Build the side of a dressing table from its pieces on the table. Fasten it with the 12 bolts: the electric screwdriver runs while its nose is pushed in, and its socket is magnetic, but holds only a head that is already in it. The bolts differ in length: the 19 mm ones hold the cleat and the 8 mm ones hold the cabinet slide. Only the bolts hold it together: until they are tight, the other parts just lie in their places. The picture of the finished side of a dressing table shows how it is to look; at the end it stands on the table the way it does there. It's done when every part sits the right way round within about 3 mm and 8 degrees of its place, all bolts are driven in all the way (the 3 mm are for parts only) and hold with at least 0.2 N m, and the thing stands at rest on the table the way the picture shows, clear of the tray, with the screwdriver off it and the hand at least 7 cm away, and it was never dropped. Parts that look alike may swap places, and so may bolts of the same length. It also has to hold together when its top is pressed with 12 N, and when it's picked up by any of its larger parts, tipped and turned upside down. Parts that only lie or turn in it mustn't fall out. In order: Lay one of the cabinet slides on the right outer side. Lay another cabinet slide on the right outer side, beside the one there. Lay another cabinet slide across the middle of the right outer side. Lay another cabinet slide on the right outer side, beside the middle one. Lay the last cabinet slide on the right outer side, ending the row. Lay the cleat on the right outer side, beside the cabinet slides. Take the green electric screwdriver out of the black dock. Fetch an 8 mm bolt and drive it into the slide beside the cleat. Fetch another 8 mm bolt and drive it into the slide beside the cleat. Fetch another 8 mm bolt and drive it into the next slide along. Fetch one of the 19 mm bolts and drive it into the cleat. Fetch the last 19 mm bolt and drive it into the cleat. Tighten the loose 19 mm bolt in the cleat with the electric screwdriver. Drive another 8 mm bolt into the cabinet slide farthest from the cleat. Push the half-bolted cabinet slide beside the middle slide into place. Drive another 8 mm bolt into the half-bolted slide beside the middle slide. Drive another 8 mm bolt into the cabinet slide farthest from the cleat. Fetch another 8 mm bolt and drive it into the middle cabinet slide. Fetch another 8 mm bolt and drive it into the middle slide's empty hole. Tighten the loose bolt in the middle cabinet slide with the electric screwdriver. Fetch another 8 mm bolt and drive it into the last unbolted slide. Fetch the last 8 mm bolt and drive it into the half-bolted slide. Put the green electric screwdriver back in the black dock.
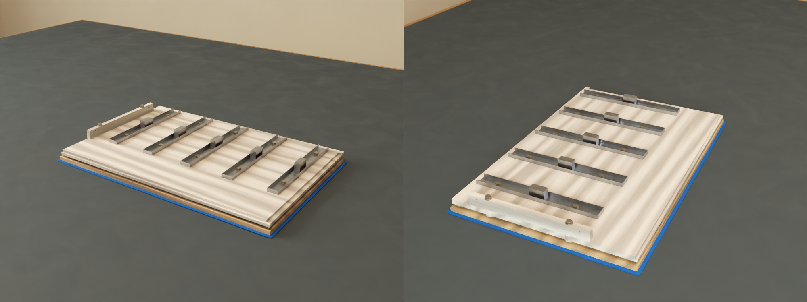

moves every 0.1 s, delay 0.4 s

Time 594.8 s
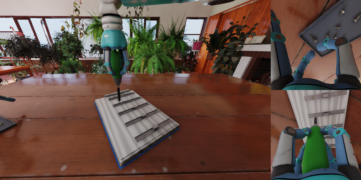C526 R481522329500600501593500464027t500479622i520500622m500519622r479500622e553464323 L363555307500600500597500478011t500512611i590500614m500488611r404500609e376487237 E476525

Ri460506466m502458464r538506470
Ri460506466m502458464r538506470
Ri460506466m502458464r538506470
Ri460506466m502458464r538506470
Ri460506466m502458464r538506470
Ri460506466m502458464r538506470
Ri460506466m502458464r538506470
Ri460506466m502458464r538506470
Ri460506466m502458464r538506470
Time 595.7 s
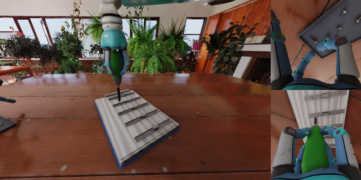C526 R481522329500600501593500464027t500479622i520500622m500520622r479500622e553464323 L363556307500600500598500478011t500512611i590500614m500488611r404500609e376487237 E476525

Ri460506466m502458464r538506470
Ri460506466m502458464r538506470
Ri460506466m502458464r538506470
Ri460506466m502458464r538506470
Ri460506466m502458464r538506470
Ri460506466m502458464r538506470
Ri460506466m502458464r538506470
Ri460506466m502458464r538506470
Ri460506466m502458464r538506470
Ri460506466m502458464r538506470
Ri460506466m502458464r538506470
Ri460506466m502458464r538506470
Ri460506466m502458464r538506470
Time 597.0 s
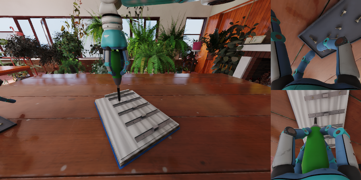C526 R481522329500600501593500464027t500479622i520500622m500519622r479500622e553464323 L363556307500600500598500478011t500512611i590500614m500488611r404500609e376487237 E476525

Ri460506466m502458464r538506470
Ri460506466m502458464r538506470
Ri460506466m502458464r538506470
Ri460506466m502458464r538506470
Ri460506466m502458464r538506470
Ri460506466m502458464r538506470
Ri460506466m502458464r538506470
Ri460506466m502458464r538506470
Ri460506466m502458464r538506470
Ri460506466m502458464r538506470
Ri460506466m502458464r538506470
Ri460506466m502458464r538506470
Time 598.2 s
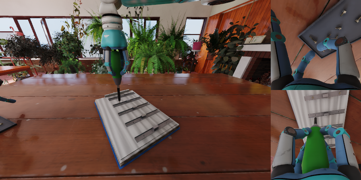C526 R481522329500600501593500464027t500479622i520500622m500520622r479500622e553464323 L363556307500600500598500478011t500512611i590500614m500488611r404500609e376487237 E476525

Ri460506466m502458464r538506470
Ri460506466m502458464r538506470
Ri460506466m502458464r538506470
Ri460506466m502458464r538506470
Ri460506466m502458464r538506470
Ri460506466m502458464r538506470
Ri460506466m502458464r538506470
Ri460506466m502458464r538506470
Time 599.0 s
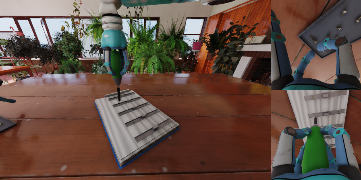C526 R481522329500600501593500464027t500479622i520500622m500520622r479500622e553464323 L363556307500600500598500478011t500512611i590500614m500488611r404500609e376487237 E476525

Ri460506466m502458464r538506470
Ri460506466m502458464r538506470
Ri460506466m502458464r538506470
Ri460506466m502458464r538506470
Ri460506466m502458464r538506470
Ri460506466m502458464r538506470
Ri460506466m502458464r538506470
Ri460506466m502458464r538506470
Ri460506466m502458464r538506470
Ri460506466m502458464r538506470
Ri460506466m502458464r538506470
Ri460506466m502458464r538506470
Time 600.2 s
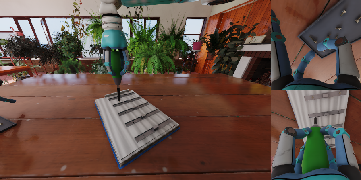C526 R481522329500600501593500464027t500479622i520500622m500519622r479500622e553464323 L363556307500600500598500478011t500512611i590500614m500488611r404500609e376487237 E476525

Ri460506466m502458464r538506470
Ri460506466m502458464r538506470
Ri460506466m502458464r538506470
Ri460506466m502458464r538506470
Ri460506466m502458464r538506470
Ri460506466m502458464r538506470
Ri460506466m502458464r538506470
Ri460506466m502458464r538506470
Ri460506466m502458464r538506470
Ri460506466m502458464r538506470
Ri460506466m502458464r538506470
Ri460506466m502458464r538506470
Ri460506466m502458464r538506470
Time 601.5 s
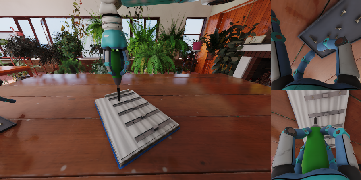C526 R481522329500600501593500464027t500479622i520500622m500520622r479500622e553464323 L363556307500600500598500478011t500512611i590500614m500488611r404500609e376487237 E476525

Ri460506466m502458464r538506470
Ri460506466m502458464r538506470
Ri460506466m502458464r538506470
Ri460506466m502458464r538506470
Ri460506466m502458464r538506470
Ri460506466m502458464r538506470
Ri460506466m502458464r538506470
Ri460506466m502458464r538506470
Ri460506466m502458464r538506470
Ri460506466m502458464r538506470
Ri460506466m502458464r538506470
Ri460506466m502458464r538506470
R500500499i460506466m502458464r538506470 L501501500
R498504501i460506466m502458464r538506470 L502506502
R498507503i460505466m502458464r538506470 L502510503
R499506502i460505466m502458464r538506470 L500510503
R500503500i460505466m502458464r538506470 L500508502
Ri460505466m502458464r538506470 L501507500
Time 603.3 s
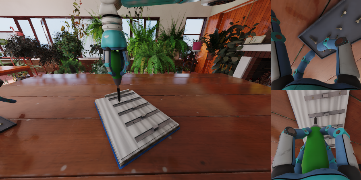C526 R481523329500600501593500464027t500479622i520500622m500520622r479500622e553464323 L363557307500600500598500478011t500512611i590500614m500488611r404500609e376487238 E476525

Ri460505466m502458464r538506470 L501506499
Ri460505466m502458464r538506470
Ri460505466m502458464r538506470
Ri460505466m502458464r538506470 Lm500499501
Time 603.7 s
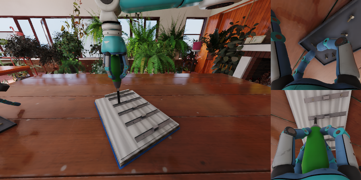C526 R481526330500600501593500464027t500479622i520500622m500519622r479500622e552466323 L364561309500600500598500478011t500512611i590500614m500488611r404500609e379490240 E476525

Ri460505466m502458464r538506470
Ri460505466m502458464r538506470
Ri460505466m502458464r538506470
Ri460505466m502458464r538506470 Lm500499501
Ri460505466m502458464r538506470
Ri460505466m502458464r538506470
R500498499i460505466m502458464r538506470
Ri460505466m502458464r538506470
R500500499i460505466m502458464r538506470 Lm500498502
R501502499i460505466m502458464r538506470
R501501499i460505466m502458464r538506470
Ri460505466m502458464r538506470
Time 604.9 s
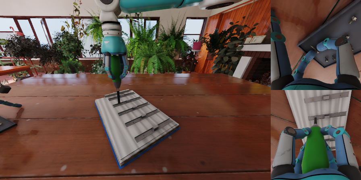C526 R481526330500600501593500465027t500479622i520500622m500519622r479500622e552466323 L364563309500600500598500478010t500512611i590500614m500489611r404500609e379491240 E476525

R500498499i460505466m502458465r538506470
Ri460505466m502458465r538506470 Lm500498501
Ri460505466m502458465r538506470
Ri460505466m502458465r538506470
Ri460505466m502458465r538506470
Ri460505466m502458465r538506470
Ri460505466m502458465r538506470
Ri460505466m502458465r538506470
Ri460505466m502458465r538506470 Lm500497501
Ri460505466m502458465r538506470
Ri460505466m502458465r538506470
Ri460505466m502458465r538506470
Ri460505466m502458465r538506470
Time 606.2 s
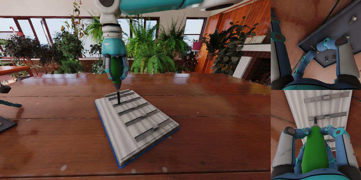C526 R481527330500600501593500464027t500479622i520500622m500520622r479500622e552467323 L364563309500600500598500478011t500512611i590500614m500488611r404500609e379491241 E476525

Ri460505466m502458465r538506470
Ri460505466m502458465r538506470
Ri460505466m502458465r538506470
Ri460505466m502458465r538506470 Lm500498502
Ri460505466m502458465r538506470
Ri460505466m502458465r538506470 Lm500499502
Ri460505466m502458465r538506470
Ri460505466m502458465r538506470
Ri460505466m502458465r538506470
R500498500i460505466m502458465r538506470
Ri460505466m502458465r538506470 Lm500498501
Ri460505466m502458465r538506470
Ri460505466m502458465r538506470
Ri460505466m502458465r538506470
Ri460505466m502458465r538506470 Lm500498501
Ri460505466m502458465r538506470
Ri460505466m502458465r538506470
Ri460505466m502458465r538506470
Ri460505466m502458465r538506470 Lm500499501
Ri460505466m502458465r538506470
R500499499i460505466m502458465r538506470
R500501499i460505466m502458465r538506470
R500502499i460505466m502458465r538506470
Ri460505466m502458466r538506470 Lm500499500
Ri460505466m502458466r538506470
Ri460505466m502458466r538506470
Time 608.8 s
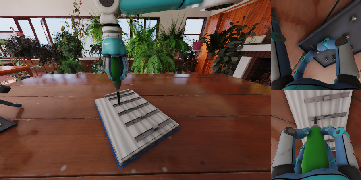C526 R481527330500600501593500465027t500479622i520500622m500520622r479500622e552467323 L364563309500600500598500478011t500512611i590500614m500488611r404500609e379491241 E476525

Ri460505466m502458465r538506470
Ri460505466m502458465r538506470
Ri460505466m502458465r538506470
R500502499i460505466m502458466r538506470 Lm500499501
Ri460505466m502458466r538506470
Ri460505466m502458466r538506470 L500500500
R501503499i460505466m502458466r538506470 L500501500
Ri460505466m502458465r538506470 L500501499
Ri460505466m502458465r538506470 L502501499
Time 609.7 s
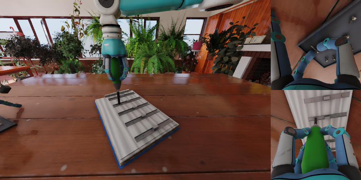C526 R480527330501600501593500465027t500479622i520500622m500520622r479500622e552467323 L364563309500600500598500478011t500512611i590500614m500488611r404500609e379491241 E476525

Ri460505466m502458465r538506470 L505501498
Ri460505466m502458466r538506470 L506501498
R500502500i460505466m502458466r538506470 L506501498m500499502
Ri460505466m502458465r538506470 Lm500499502
